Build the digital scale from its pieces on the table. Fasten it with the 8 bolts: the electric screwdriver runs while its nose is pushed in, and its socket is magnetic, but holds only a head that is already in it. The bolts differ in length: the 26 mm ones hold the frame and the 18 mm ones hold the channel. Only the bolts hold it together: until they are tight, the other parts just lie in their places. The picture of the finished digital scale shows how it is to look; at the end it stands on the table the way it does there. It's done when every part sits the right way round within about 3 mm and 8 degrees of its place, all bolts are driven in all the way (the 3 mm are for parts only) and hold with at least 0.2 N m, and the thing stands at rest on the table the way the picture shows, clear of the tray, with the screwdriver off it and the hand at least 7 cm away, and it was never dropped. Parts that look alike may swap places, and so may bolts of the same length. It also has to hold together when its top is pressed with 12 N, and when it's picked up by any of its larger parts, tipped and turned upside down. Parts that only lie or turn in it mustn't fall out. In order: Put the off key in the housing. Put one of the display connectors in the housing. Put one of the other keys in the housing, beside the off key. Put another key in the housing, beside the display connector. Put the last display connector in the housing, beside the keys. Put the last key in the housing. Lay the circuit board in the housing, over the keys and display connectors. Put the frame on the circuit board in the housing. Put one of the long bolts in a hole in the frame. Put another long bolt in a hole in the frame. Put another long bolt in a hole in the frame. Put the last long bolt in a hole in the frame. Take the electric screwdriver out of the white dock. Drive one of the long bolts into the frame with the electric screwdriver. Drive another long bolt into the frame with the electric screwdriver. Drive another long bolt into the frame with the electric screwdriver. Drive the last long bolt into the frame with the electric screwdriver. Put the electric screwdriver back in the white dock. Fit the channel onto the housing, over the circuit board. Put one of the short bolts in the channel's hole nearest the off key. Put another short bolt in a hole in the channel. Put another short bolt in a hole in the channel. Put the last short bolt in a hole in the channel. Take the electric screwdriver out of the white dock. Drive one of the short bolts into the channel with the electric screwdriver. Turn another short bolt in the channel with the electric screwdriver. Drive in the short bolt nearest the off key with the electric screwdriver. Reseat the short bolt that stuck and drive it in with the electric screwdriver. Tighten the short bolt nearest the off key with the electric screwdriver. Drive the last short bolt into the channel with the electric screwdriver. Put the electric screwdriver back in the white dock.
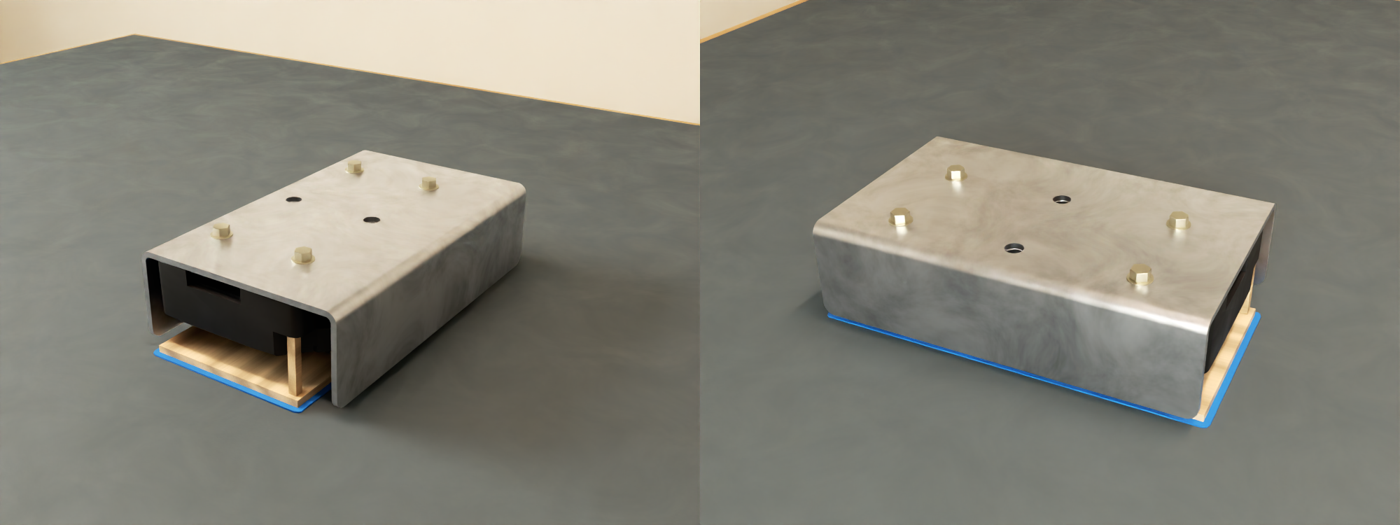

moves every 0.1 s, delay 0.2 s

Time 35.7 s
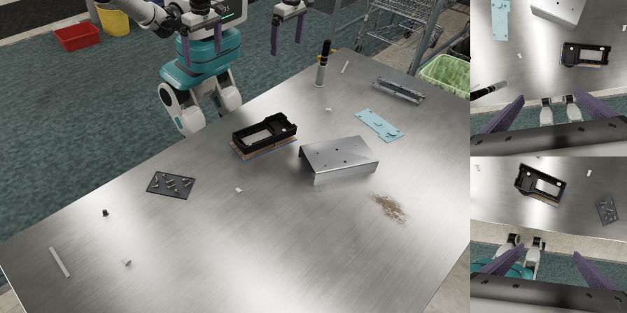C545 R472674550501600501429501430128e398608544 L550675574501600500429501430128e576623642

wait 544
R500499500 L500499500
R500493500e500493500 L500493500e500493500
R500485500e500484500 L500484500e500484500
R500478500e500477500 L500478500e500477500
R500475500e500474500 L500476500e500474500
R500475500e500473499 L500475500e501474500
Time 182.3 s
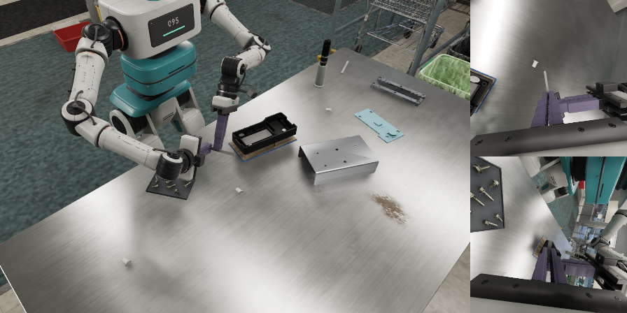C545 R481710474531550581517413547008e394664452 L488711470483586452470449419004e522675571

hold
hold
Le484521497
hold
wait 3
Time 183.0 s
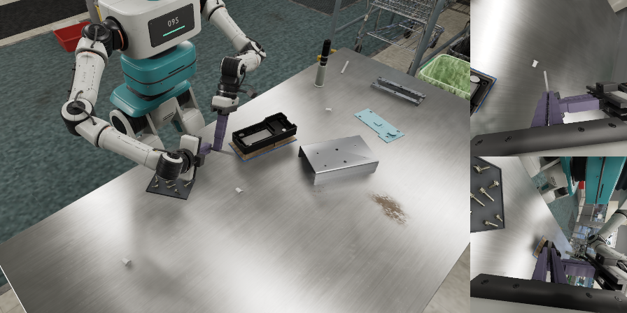C545 R481710474531550581517414547008e394664452 L488711470483586452470450419004e518680570

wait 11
R500500500500500500514
hold
hold
hold
hold
hold
hold
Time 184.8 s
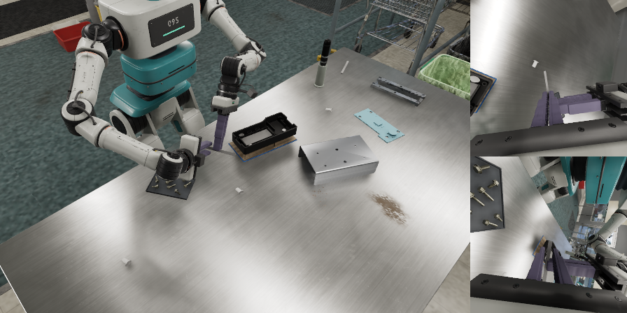C545 R481711474531550581517414547022e394664452 L488711470483586452470449419004e518680570

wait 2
R499499498
R498496494
R494495487499500501500
R490497481497501502505
R484500473494501504500 L501499501
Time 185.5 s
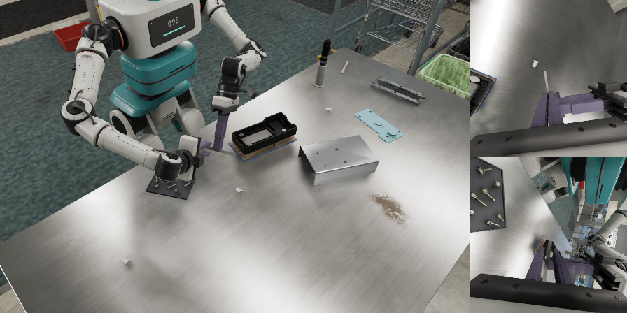C545 R479709471531551580517414548022e394663452 L488711470483586452470449419004e518680570

R478502466491501505500 L502497503501499500500
R474506461489502507500 L507496508503497501500
R471510457487502509500 L513498515506493502500
R470512455485503509500 L520502522509488503500
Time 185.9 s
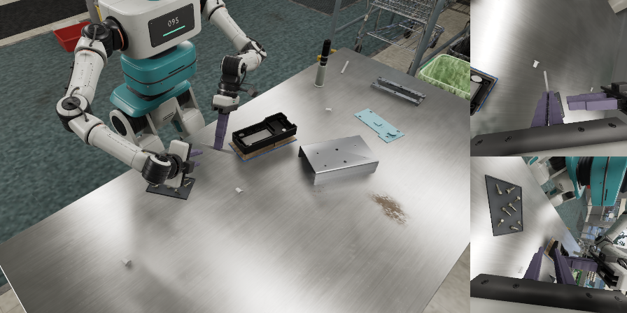C545 R470710456528563573525422558027e391659451 L490710472484587454472451417004e519680570

R469512455485503509500 L528506528513483503500
R469512456485503509500 L533510533516480503500
R469513456484503509500 L536514535518477502500
R469513456484503508500e492489499 L537514536518475501500
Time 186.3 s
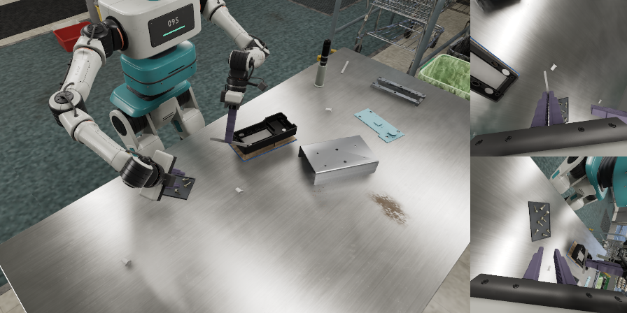C545 R457716436522580555537441571027e389654450 L501712484489594467496466406004e522679574

R469513456484504508500 L538513536517475500500e514489509
R468512456484504508500 L536514534515476499500e518482512
R468511456484504508500 L532516532514478498500e517482513
R468511455484504508500 L525519526511483498500e513487510
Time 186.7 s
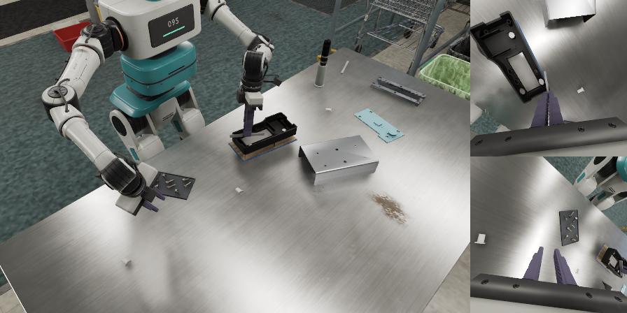C545 R443721416513593533547464581027e385650450 L517718500497599489533490406004e528675578

R468511454484504507500 L519521518508488499500
R471510458486504506500 L511520510505493499500
R475508465487503505500 L504518505502497499500
R482506474490502504500 L501513501
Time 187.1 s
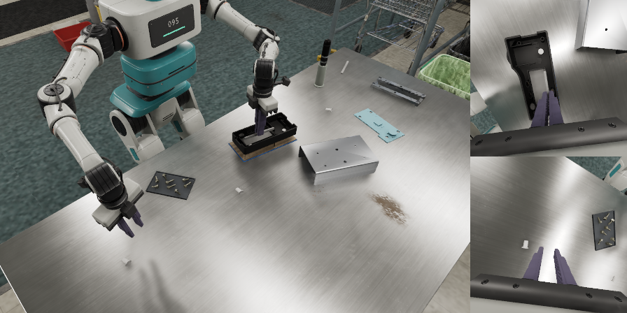C545 R429726397505599511555488583027e383650450 L526727509500600502551502414004e531673581

R488504482493502503500 L500507500
R494502490496501502500 L500503500
hold
R500500499
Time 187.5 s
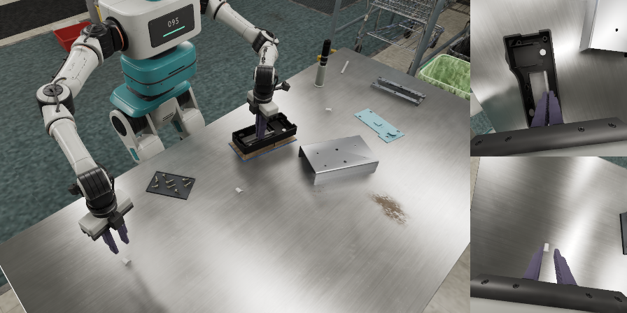C545 R423728388500600500557500582027e382650450 L526731509500600502552501414004e531675582

hold
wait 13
L501501499
hold
L500501500
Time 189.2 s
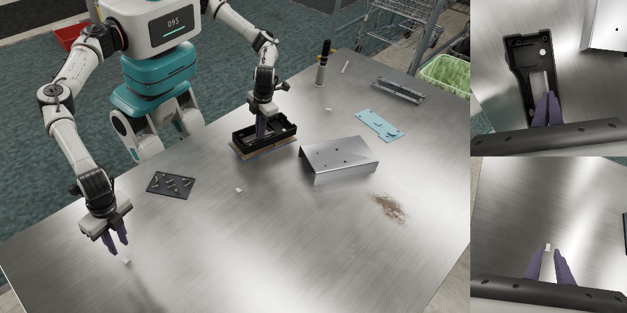C545 R423728388500600499557500582027e382650450 L526731509500600502552501414004e531675582

L500502500
hold
L500502500
hold
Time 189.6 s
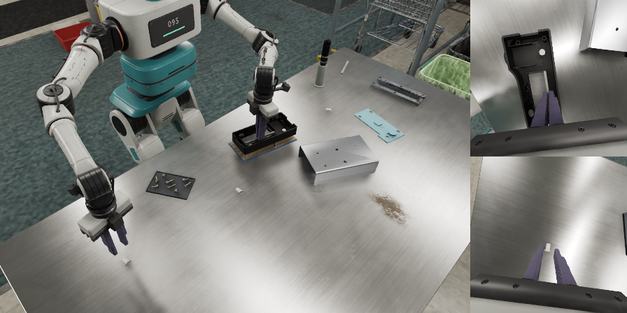C545 R423728388500600499557501582027e382650450 L526732509500600502552501414004e531675582

L500501500
hold
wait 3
Le492512499
hold
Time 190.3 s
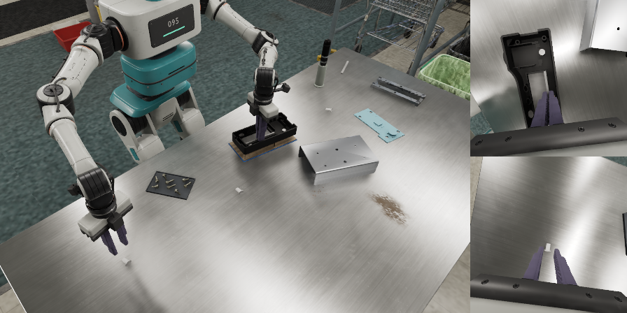C545 R423728388500600499557500582027e382650450 L526732509500600502552501414004e531675582

hold
L500500500500500500500
L500500500
hold
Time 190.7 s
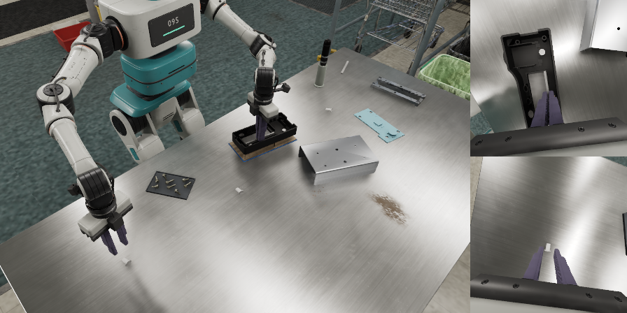C545 R423728388500600499557500582027e383650450 L526732509500600502552501414004e528679582

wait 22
R500501500
R500504500
R500508500
R500511500 L500501500
R500512500 L500501500500500500514
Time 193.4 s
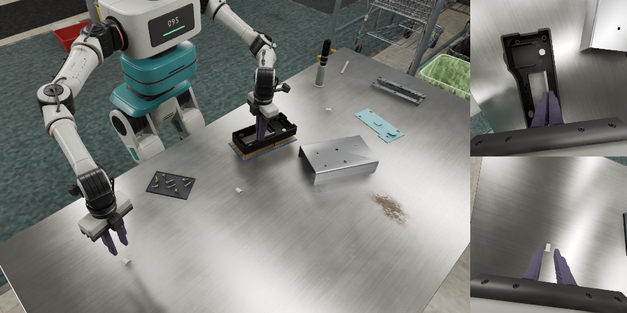C545 R423729388500600499557501582027e383651450 L526732509500600502552501414004e529679582

R501511500 L500501500500500500507
R501510500
hold
R500501500 L500499500
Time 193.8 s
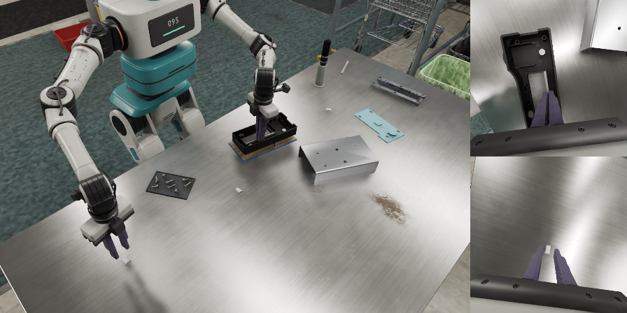C545 R423734388500600499557500582027e384653450 L526733509500600501552501414014e528679582

L500496500
R500500500 L500492499
L500485499
L500478500e507486499
